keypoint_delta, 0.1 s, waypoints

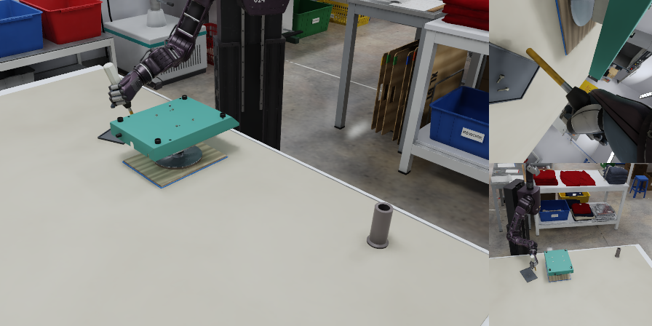R -404 577 1320, -94 33 -1, 9 22 -97, 0, tips 29 53 86, 17 31 58, 5 30 58, -8 26 54, -18 25 52. Base. Camera 705, 0 51 86, 100 -1 0

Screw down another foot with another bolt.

R514506503494472506492470505t499503499i501507489m500510490r499511490l500509487 B500500500
